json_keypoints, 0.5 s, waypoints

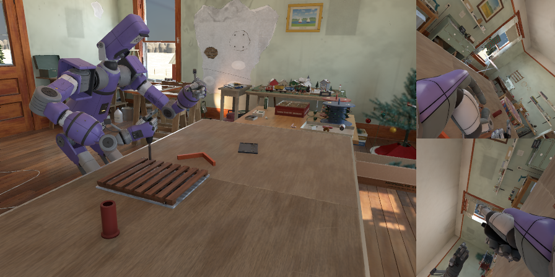R 547 -214 961, -3 95 31, 99 0 10, 0, tips 67 95 79, 21 34 77, 5 29 65, -11 29 62. L 596 -10 1049, -21 -97 -7, -98 21 6, 2, tips 17 -35 107, 18 -60 108, 7 -44 74, -10 -40 66. Base. Camera 1265 -1203 1237, -41 86 -29, 90 43 2
{"right": {"points": [550.2, -328.6, 923.9, 537.0, -214.4, 959.6, 556.9, -214.4, 961.6], "thumb": [66.7, 95.0, 79.2], "index": [20.9, 34.5, 77.4], "middle": [5.3, 29.4, 64.9], "ring": [-10.6, 28.8, 62.0]}, "left": {"points": [621.5, 107.0, 1057.2, 584.9, -7.6, 1049.5, 606.6, -12.2, 1048.2], "thumb": [17.2, -34.7, 106.8], "index": [18.1, -59.9, 107.7], "middle": [6.6, -43.9, 73.8], "ring": [-10.2, -40.5, 66.1]}, "base": [0.0, 0.0, 0.000]}

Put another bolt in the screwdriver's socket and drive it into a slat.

{"right": {"points": [550.5, -329.3, 926.5, 537.4, -215.2, 962.7, 557.4, -215.3, 964.6], "thumb": [63.7, 96.0, 79.3], "index": [21.1, 34.3, 73.2], "middle": [5.3, 30.6, 62.2], "ring": [-10.9, 30.3, 60.7]}, "left": {"points": [621.6, 106.9, 1057.1, 585.0, -7.6, 1049.4, 606.8, -12.3, 1048.1], "thumb": [17.1, -34.7, 106.8], "index": [18.0, -59.7, 107.6], "middle": [6.6, -44.0, 74.0], "ring": [-10.2, -40.5, 65.8]}}
